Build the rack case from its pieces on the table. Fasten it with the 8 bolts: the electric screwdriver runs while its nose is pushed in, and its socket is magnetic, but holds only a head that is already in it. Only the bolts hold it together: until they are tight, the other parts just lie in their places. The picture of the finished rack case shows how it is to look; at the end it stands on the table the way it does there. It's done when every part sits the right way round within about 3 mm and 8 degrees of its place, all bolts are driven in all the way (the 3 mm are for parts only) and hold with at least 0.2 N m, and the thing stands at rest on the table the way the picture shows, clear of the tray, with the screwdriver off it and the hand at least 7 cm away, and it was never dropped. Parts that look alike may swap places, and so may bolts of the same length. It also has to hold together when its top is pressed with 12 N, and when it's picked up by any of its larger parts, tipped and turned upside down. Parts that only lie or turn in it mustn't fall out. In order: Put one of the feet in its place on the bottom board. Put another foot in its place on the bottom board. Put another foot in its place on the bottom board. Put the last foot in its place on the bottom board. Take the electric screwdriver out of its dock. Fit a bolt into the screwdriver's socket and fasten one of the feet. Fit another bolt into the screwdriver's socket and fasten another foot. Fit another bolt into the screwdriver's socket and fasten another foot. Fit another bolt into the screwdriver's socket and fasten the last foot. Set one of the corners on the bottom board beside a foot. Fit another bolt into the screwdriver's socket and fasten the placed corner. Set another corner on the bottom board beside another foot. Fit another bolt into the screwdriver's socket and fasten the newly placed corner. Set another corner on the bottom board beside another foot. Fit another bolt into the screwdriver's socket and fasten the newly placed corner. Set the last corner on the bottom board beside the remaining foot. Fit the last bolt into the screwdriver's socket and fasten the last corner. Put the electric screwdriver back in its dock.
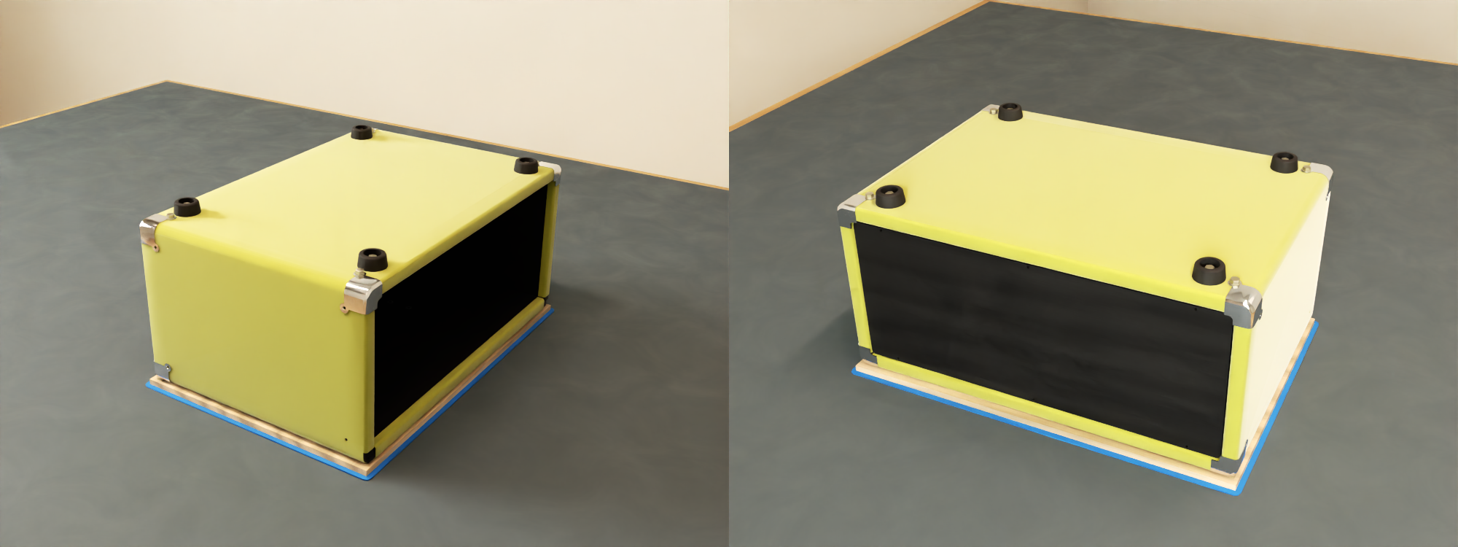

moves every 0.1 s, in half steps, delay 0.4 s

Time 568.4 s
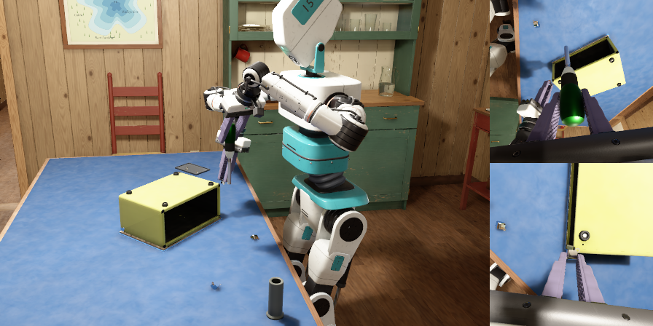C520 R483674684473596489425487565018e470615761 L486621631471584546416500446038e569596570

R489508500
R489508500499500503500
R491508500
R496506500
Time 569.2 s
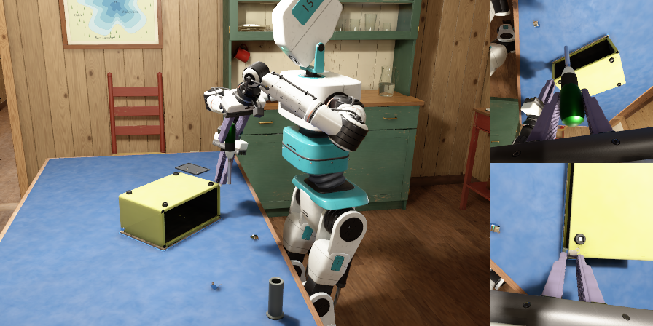C520 R480677684472595489425486565018e471616762 L486621631471584546416500446038e569596570

hold
hold
hold
hold
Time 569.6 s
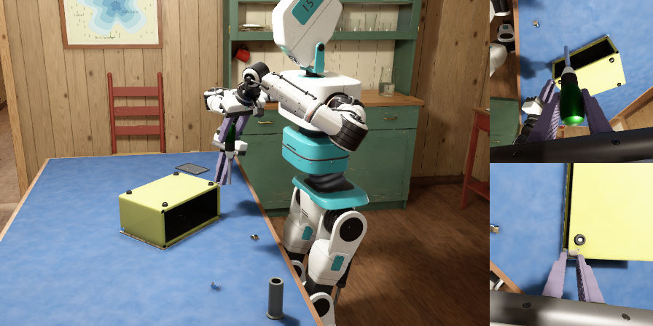C520 R480677684472595489425486565018e471616762 L486621631471584546416500446038e569596570

hold
R500500500500500500514
hold
R500500500500500500510
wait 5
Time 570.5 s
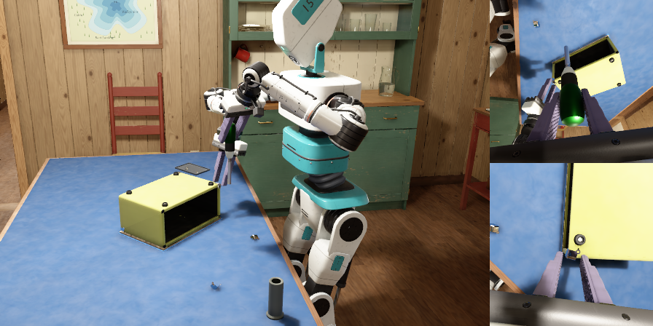C520 R480677684472595489425486565032e471616762 L486621631471584546416500446038e569596570

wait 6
R500498500500502500500
R501496502501504497500
R503494503500510496500
R509492505499520492500
R509494507498534486500
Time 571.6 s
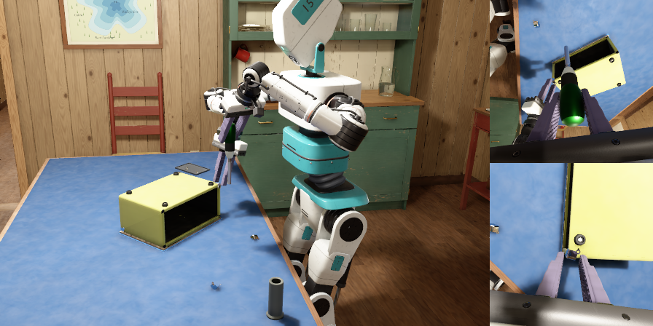C520 R480677684472595489426486565028e471616762 L486621631471584546416500446038e569596570

R510496509498546481500
R511498510499552478500
R514498512501554478500
R512500512503550481500
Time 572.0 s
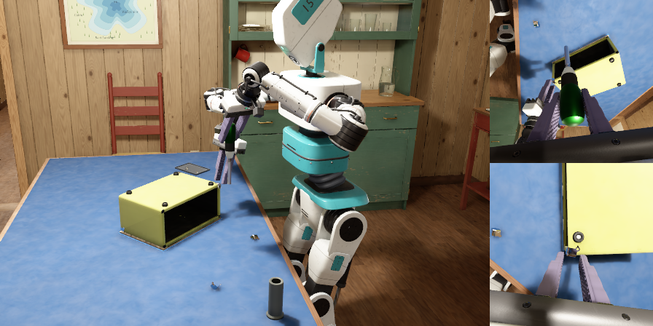C520 R481676685477597492436491576028e471616762 L486621631471584546416500446038e569596570

R510504509504542485500
R507510506504530489500
R502514504502516495500
R501514502501506497500
